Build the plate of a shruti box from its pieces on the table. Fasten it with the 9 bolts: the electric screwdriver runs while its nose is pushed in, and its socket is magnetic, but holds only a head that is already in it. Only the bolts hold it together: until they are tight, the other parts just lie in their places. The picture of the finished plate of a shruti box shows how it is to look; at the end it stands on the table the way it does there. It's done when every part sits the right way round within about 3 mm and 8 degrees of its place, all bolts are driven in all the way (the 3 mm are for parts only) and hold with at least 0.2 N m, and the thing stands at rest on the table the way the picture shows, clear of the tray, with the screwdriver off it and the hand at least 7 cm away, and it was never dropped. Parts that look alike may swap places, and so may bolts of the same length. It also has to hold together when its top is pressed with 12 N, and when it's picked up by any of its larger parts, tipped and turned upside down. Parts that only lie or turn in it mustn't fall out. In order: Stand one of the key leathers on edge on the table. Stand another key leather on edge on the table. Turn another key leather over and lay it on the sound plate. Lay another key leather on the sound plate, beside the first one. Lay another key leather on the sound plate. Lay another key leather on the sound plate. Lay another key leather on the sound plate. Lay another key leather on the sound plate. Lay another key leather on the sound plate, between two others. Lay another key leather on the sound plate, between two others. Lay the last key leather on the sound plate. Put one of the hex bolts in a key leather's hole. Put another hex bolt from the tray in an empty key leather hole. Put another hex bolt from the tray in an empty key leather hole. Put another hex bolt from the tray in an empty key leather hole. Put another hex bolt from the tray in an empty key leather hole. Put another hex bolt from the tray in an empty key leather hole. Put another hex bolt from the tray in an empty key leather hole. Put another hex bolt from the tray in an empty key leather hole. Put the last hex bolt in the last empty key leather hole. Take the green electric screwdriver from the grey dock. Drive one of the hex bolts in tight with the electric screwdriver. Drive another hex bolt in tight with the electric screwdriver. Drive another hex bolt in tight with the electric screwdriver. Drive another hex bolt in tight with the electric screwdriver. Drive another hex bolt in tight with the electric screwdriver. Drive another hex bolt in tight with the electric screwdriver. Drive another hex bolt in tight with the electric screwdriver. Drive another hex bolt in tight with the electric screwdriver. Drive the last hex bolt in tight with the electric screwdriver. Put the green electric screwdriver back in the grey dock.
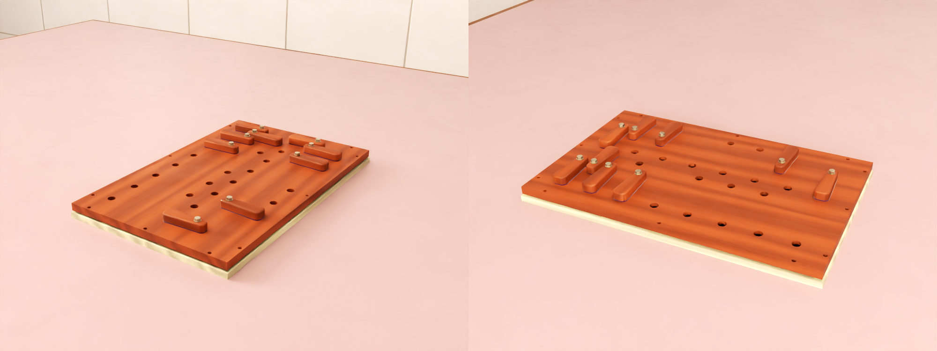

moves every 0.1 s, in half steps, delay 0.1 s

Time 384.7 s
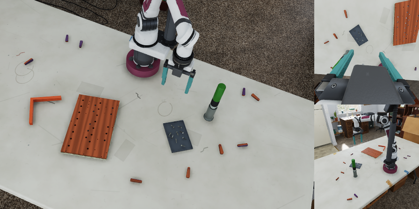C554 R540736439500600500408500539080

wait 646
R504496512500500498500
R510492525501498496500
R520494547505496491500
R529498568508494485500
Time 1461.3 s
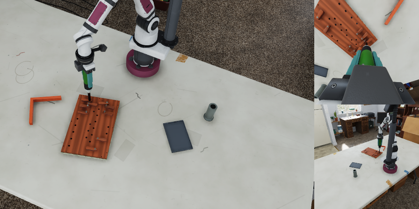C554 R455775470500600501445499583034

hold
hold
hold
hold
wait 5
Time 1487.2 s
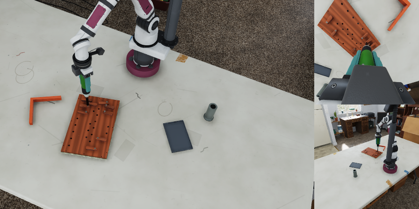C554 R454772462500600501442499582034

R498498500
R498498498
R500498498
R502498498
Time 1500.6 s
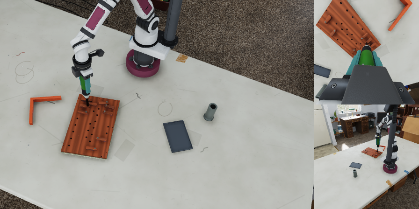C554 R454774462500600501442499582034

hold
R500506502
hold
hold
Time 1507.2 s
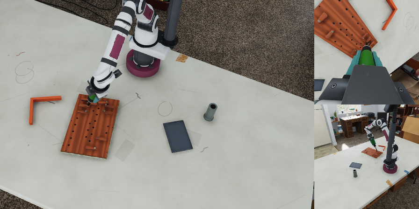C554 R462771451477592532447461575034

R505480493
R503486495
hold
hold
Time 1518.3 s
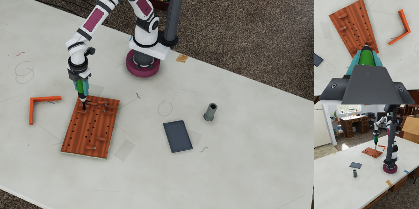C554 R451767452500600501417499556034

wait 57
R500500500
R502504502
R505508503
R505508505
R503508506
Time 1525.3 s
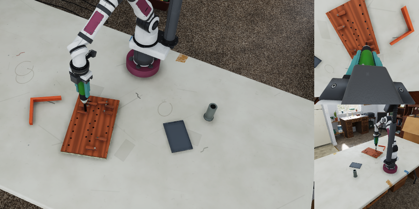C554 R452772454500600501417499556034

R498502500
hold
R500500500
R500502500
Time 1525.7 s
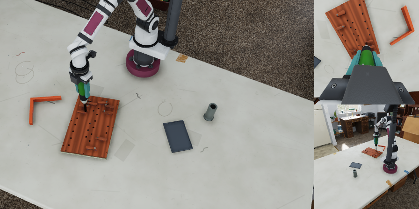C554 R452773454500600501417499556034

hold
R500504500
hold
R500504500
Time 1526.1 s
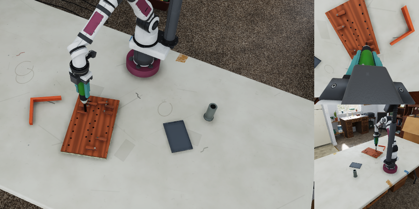C554 R452773454500600501417499556034

hold
R500504500
hold
R500506500
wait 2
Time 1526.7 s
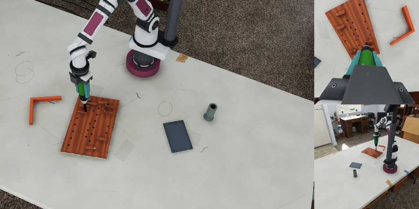C554 R452773454500600501417499556034

hold
hold
R500506500
hold
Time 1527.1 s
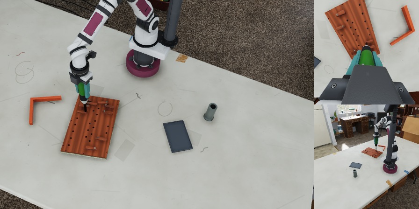C554 R452773454500600501417499556034

hold
hold
hold
hold
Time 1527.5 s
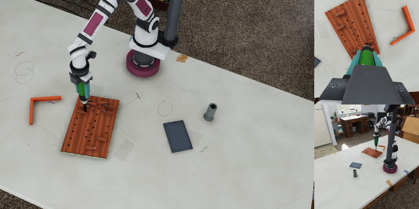C554 R452773454500600501417499556034

hold
hold
hold
hold
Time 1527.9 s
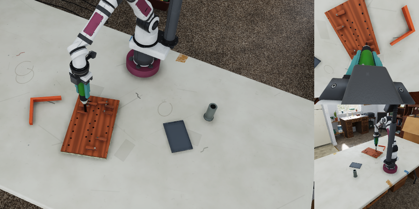C554 R452774454500600501417499556034

hold
hold
hold
hold
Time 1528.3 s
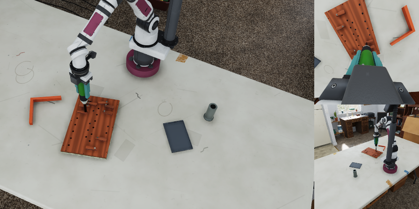C554 R452774454500600501417499556034

hold
hold
hold
hold
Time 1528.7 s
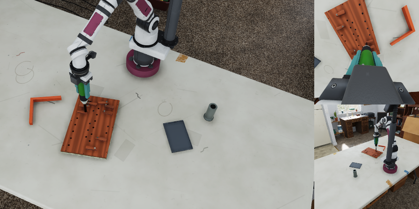C554 R452774454500600501417499556034

hold
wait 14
R500504502
hold
R500504500
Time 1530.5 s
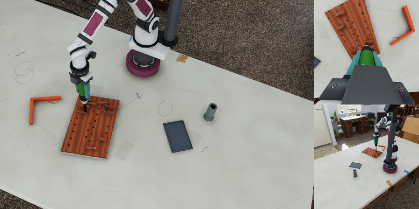C554 R452774454500600501417499556034

R500506500
hold
hold
hold
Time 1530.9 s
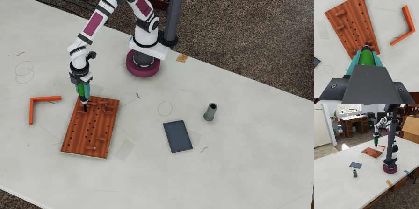C554 R452774454500600501417499556034

hold
hold
hold
R500506500
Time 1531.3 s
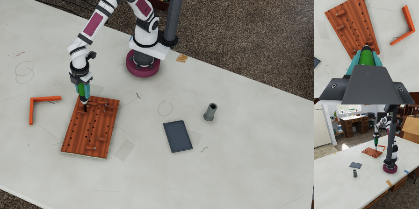C554 R452774454500600501417499556034

hold
hold
hold
R500506500
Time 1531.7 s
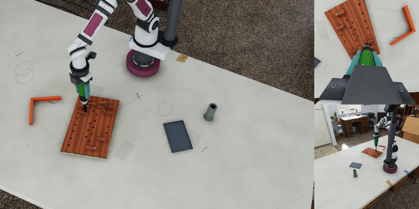C554 R452774454500600501417499556034

hold
hold
hold
hold
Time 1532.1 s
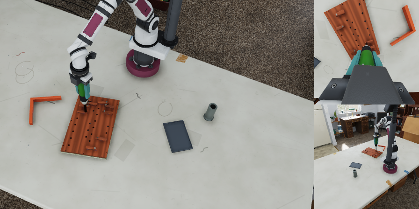C554 R452774454500600501417499556034

hold
R500506500
hold
hold
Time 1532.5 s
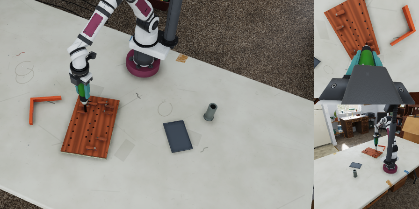C554 R452775454500600501417499556034

hold
hold
R500506500
hold
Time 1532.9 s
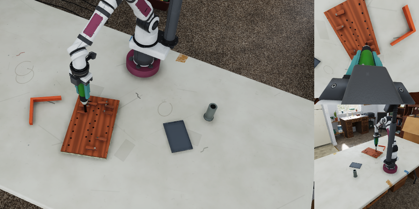C554 R452775454500600501417499556034

hold
hold
hold
hold
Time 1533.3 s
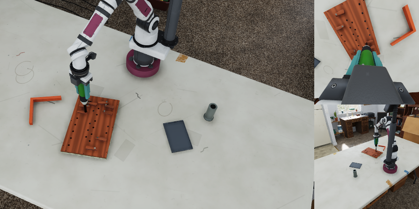C554 R452775454500600501417499556034

hold
hold
hold
hold
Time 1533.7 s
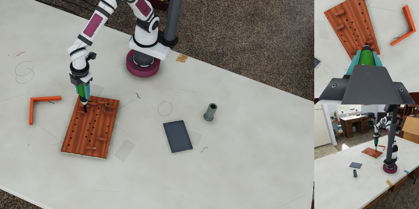C554 R452775454500600501417499556034

hold
hold
hold
R500506500
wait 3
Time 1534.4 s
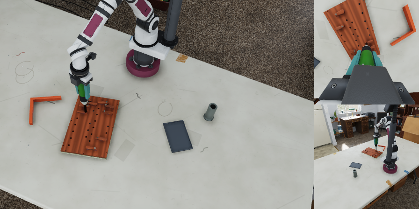C554 R452775454500600501417499556034

hold
hold
hold
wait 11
R500500500
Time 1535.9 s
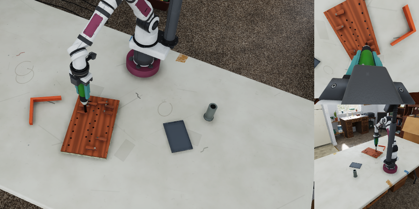C554 R452775454500600501417499556034

R500496500
R504496497500500502500
R507498495503500508500
R513500492506500509500
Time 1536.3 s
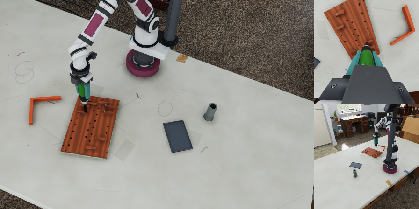C554 R453774453498600502417498556034

R513500492508500511500
R515500491508500513500
R517502491508500513500
R516502489509500515500
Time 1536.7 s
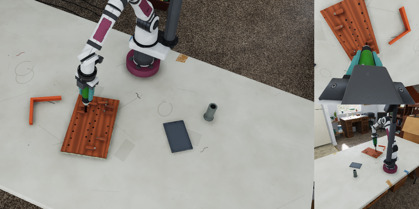C554 R455774452490599507418488556034

R516502487510500515500
R516502487510500515500
R518502489508500513500
R516502489508498513500
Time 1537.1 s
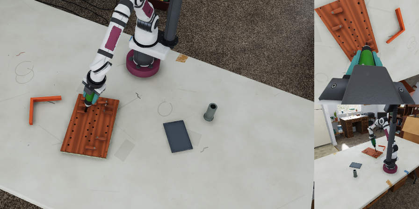C554 R459775449477596516421472554034

R515500490508498509500
R513498490505500507500
R513498492504500510500
R511492492
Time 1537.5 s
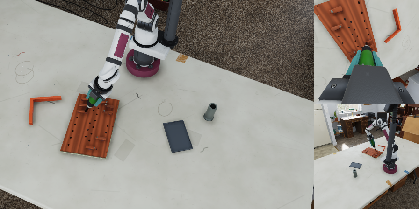C554 R461776448470593521423463552034

R507486495
R507480495
R507476495
R510474496
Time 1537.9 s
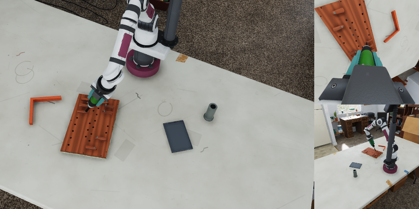C554 R463773446468592521424461552034

R509474494
R507478495
R505482495
hold
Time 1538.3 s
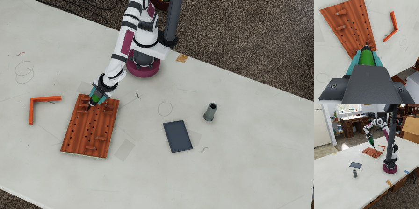C554 R465768445468592521424461552034

R500494498
hold
R500498500
R500498500502500502500
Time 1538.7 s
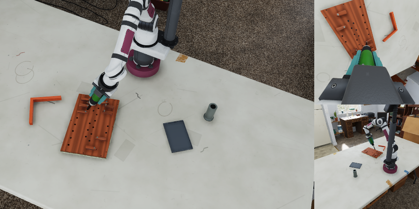C554 R465767445468592521424461552034

hold
hold
hold
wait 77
R502496502500500498500
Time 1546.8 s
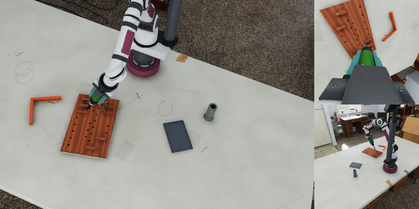C554 R465767445467592522424460551034

R505488503497498496500
R508484509494494489500
R515486518490488477500
R521492527485484468500
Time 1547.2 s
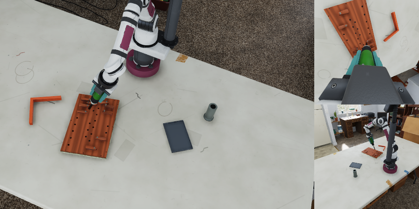C554 R466766446470594519421465551034

R526496532482480462500
R524504533482480464500
R516508526486486476500
R509508515491492485500
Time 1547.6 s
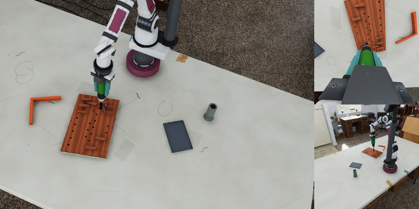C554 R471766452495600503409495541034

hold
hold
hold
hold
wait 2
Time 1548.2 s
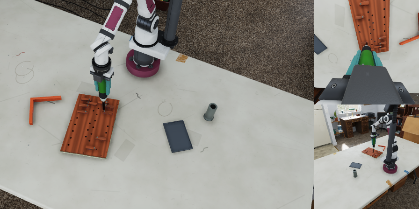C554 R472767453500600501408499539034

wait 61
R501502504
R501506506
R501508506
R501508508
R501506508
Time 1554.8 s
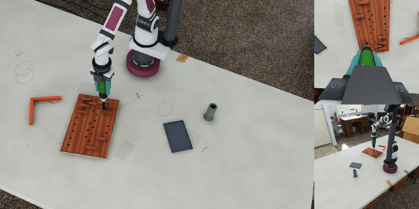C554 R472769454500600501408499539034

R501506504
R500508502
R500508500
R500504500
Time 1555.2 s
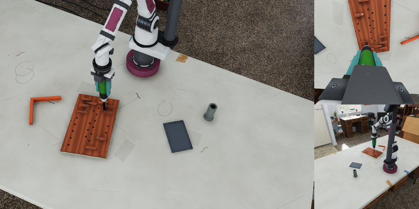C554 R472770455500600501408499539034

R500502500
R500502500
R500504500
hold
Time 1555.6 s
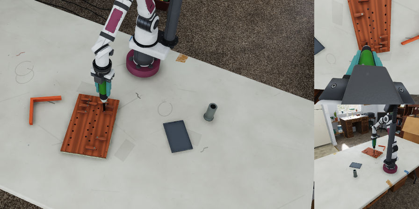C554 R472772455500600501408499539034

R500502500
hold
R500502500
hold
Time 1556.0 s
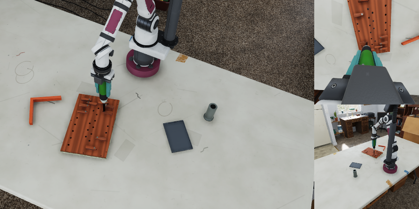C554 R472773455499600501408499539034

hold
R500504500
hold
R500504500
R500504500
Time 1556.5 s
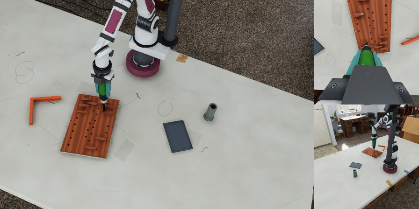C554 R472773455500600501408499539034

hold
R500504500
hold
R500506500
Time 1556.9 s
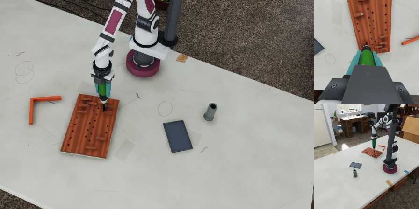C554 R472773455500600501408499539034

hold
hold
hold
hold
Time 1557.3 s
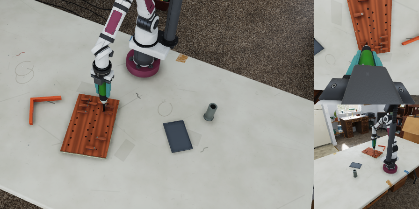C554 R472774455500600501408499539034

R500506500
hold
hold
hold
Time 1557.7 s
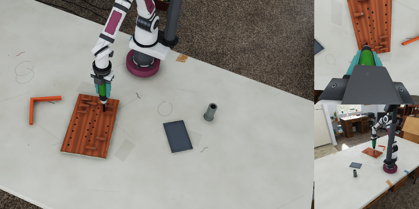C554 R472774455500600501408499539034

hold
hold
hold
hold
